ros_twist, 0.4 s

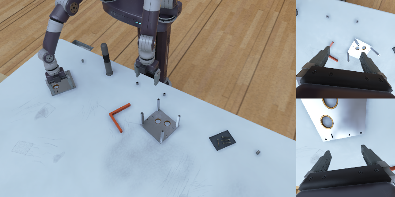R 613 -167 822, 10 17 -98, -84 55 1, 94. L 434 290 1000, 0 0 -100, 0 100 0, 94. Base. Camera 1066 669 1863, -50 -30 -81, -50 86 0

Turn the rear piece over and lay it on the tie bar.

right_twist: {linear: {x: -0.005, y: -0.010, z: -0.062}, angular: {x: 0.00, y: 0.00, z: 0.00}}
right_gripper: {position: 0.094}
left_twist: {linear: {x: 0.000, y: 0.000, z: 0.000}, angular: {x: 0.00, y: 0.00, z: 0.00}}
left_gripper: {position: 0.094}
cmd_vel: {linear: {x: 0.000, y: 0.000}, angular: {z: 0.000}}
